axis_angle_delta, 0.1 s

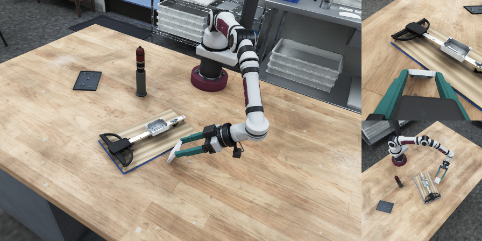R 493 130 826, 21 -78 -59, -96 -26 0, 51. Camera 1030 378 1448, -68 -33 -66, -50 86 8

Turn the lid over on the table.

position: -0.1 0.6 -0.4; rotation: 0.94 0.30 0.15 0.3; gripper: 4.8
